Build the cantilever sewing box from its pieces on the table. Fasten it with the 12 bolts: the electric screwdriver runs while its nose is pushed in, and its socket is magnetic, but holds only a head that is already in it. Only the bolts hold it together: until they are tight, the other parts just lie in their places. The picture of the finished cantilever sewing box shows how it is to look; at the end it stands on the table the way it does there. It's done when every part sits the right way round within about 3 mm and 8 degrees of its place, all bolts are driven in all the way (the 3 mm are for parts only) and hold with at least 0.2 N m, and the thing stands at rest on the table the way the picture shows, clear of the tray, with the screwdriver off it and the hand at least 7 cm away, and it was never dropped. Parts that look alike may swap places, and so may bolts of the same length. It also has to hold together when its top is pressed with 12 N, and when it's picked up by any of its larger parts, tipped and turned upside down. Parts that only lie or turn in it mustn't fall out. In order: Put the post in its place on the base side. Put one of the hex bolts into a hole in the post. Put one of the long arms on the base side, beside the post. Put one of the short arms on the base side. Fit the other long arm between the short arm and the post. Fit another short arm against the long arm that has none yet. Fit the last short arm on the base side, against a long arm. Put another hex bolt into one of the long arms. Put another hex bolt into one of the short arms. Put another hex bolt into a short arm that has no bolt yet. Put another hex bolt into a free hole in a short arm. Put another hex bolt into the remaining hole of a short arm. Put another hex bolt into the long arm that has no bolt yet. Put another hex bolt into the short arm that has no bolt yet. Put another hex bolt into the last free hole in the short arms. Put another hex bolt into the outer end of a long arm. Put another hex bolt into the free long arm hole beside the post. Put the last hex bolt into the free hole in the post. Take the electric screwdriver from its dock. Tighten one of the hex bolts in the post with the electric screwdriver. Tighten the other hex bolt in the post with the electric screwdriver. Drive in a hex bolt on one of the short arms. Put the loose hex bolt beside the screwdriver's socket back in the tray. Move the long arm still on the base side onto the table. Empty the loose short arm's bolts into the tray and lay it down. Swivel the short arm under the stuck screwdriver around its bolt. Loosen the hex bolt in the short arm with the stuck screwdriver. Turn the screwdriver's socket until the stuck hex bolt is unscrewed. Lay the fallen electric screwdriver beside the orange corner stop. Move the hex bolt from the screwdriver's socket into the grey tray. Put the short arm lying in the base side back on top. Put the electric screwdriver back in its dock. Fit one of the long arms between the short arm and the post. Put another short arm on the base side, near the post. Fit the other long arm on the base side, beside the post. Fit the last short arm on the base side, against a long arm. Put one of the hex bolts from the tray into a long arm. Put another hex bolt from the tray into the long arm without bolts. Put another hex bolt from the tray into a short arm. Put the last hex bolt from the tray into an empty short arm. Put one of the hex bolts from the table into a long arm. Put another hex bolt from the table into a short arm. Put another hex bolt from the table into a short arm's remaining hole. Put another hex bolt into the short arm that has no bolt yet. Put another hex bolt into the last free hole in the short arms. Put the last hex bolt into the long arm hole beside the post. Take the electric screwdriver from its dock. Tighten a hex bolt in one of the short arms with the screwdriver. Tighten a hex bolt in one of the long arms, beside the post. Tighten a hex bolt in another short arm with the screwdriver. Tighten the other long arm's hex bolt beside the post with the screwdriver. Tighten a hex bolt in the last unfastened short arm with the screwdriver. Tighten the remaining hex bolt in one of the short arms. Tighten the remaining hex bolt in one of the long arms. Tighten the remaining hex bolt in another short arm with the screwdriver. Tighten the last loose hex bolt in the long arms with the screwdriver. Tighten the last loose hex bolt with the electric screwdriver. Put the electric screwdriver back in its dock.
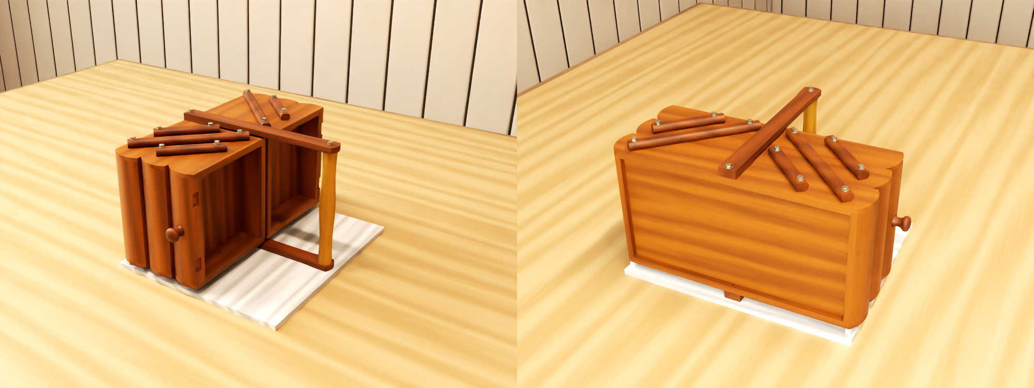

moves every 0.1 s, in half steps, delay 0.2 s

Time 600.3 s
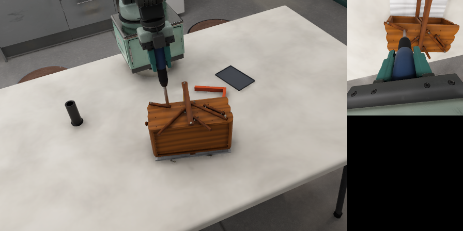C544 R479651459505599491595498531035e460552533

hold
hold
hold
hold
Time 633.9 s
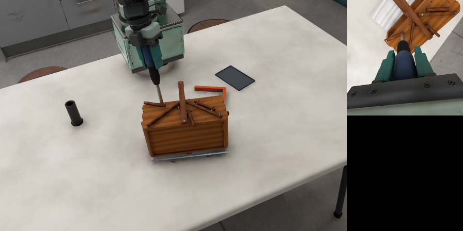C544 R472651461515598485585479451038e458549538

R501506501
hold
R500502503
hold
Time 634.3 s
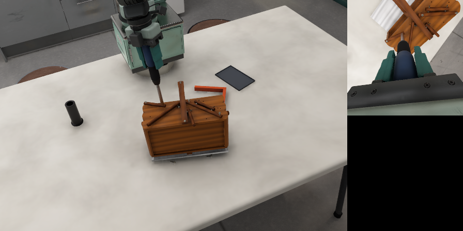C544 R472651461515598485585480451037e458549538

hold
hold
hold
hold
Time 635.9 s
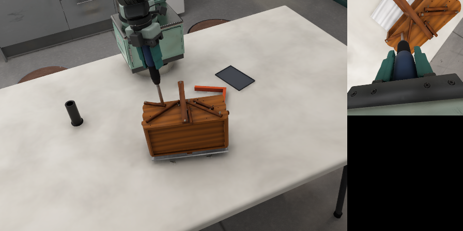C544 R472651461515598485585480451037e458549538

hold
R503504500
hold
R501500501
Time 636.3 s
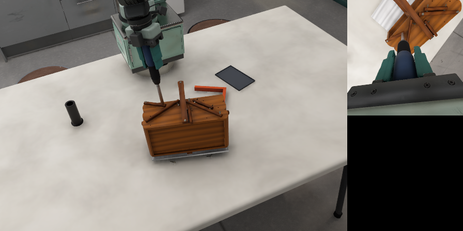C544 R472652461515598485585480451037e458549538

R501502501
R501502501
hold
R501500501497500494500
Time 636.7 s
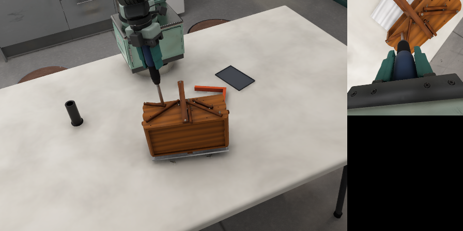C544 R472652461515598485585480451037e458549538

R504502499497498494500
R504502499499496496500
R503500497500496497500
R503500497500496497500
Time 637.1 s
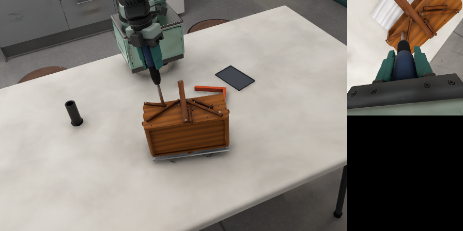C544 R473652461513598486585481452036e459550537

R504498496500496497500
R507498496500494500500
R506498495500494500500
R504496493500494500500
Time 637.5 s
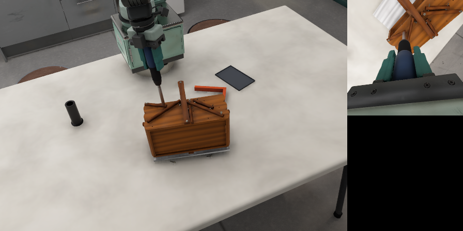C544 R473652460510599488588485454035e460550535

R503494494501494501500
R504494493501494501500
R504492493500494500500
R506490492500496497500
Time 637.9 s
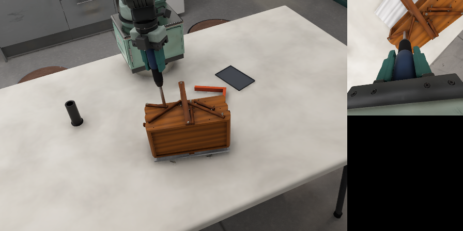C544 R474652459506599491590491458034e462552533

R506492495500496497500
R506492497501496499500
R504492496503496500500
hold
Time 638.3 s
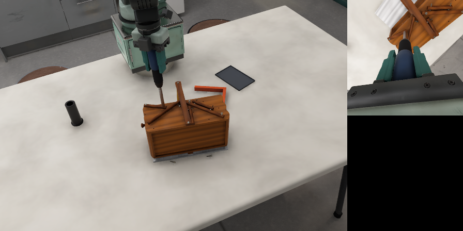C544 R475652458503600493592494461034e463552532

R501494499500500500500
R501494499500500500500
hold
hold
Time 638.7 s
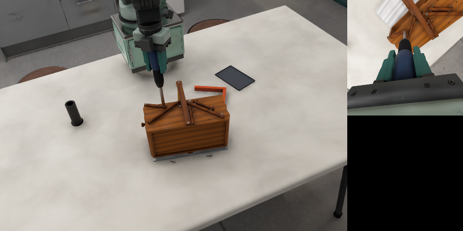C544 R475652457502600493592495462034e464553531

hold
hold
hold
hold
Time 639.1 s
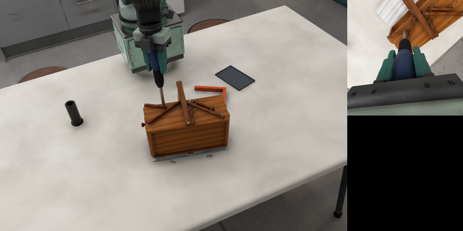C544 R475652457502600493592496462034e464553531

hold
hold
hold
hold
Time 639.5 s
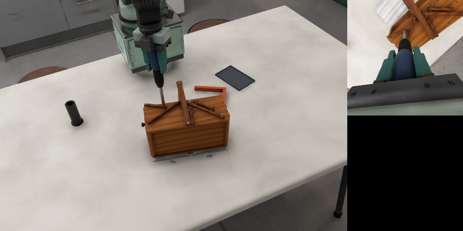C544 R475652457502600493592495462034e464553531

hold
hold
R501496501
hold
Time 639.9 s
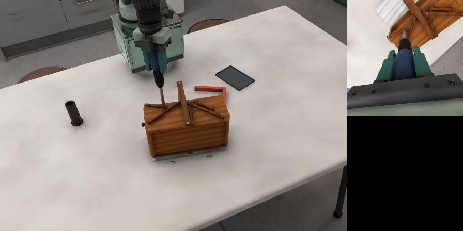C544 R475652457502600493592496462034e464553531

hold
hold
hold
hold
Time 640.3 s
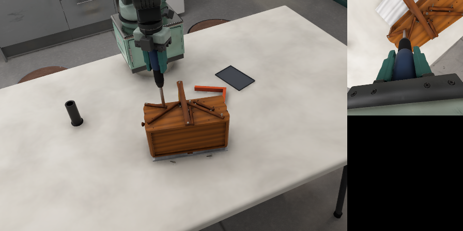C544 R475652457502600493592496462034e464553531

hold
hold
hold
hold
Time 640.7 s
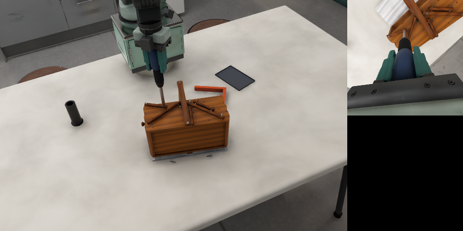C544 R475651457501600493592496462034e464553531

hold
hold
hold
hold
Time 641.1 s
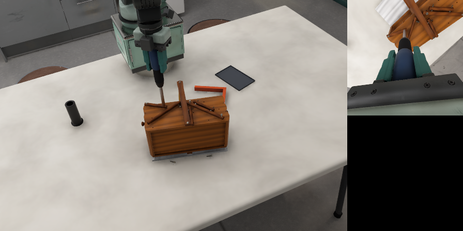C544 R475651457501600493592496462034e464553532

hold
hold
hold
hold
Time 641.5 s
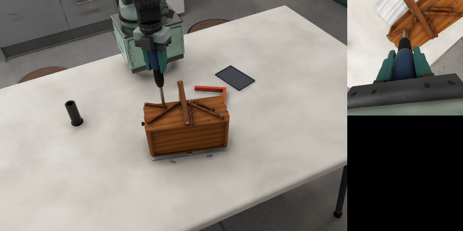C544 R475651457501600493592496462034e464553532

hold
hold
hold
hold
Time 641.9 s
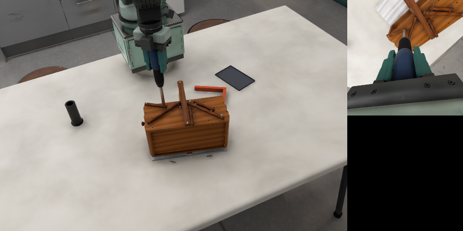C544 R475651457501600493592496462034e464553532

hold
hold
hold
hold
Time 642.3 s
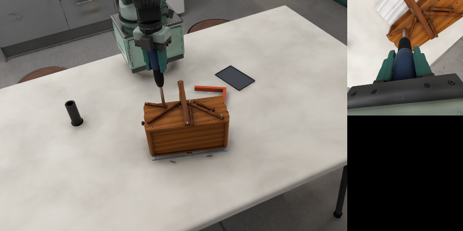C544 R475651457501600493592496462034e464552532

R501502499
R500500500
hold
hold
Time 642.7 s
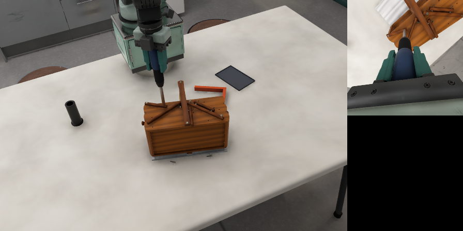C544 R475651457501600493592496462034e464553532

hold
hold
hold
hold
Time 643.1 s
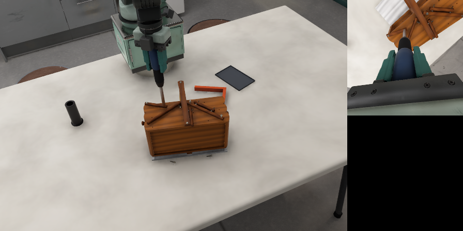C544 R475651457502600493592496462034e463552532

hold
hold
hold
hold
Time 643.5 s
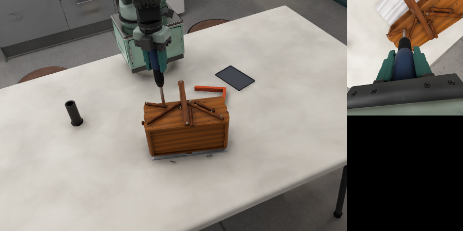C544 R475651457502600493592496462034e464553532

hold
hold
R501500501500498497500
R501500501501496499500
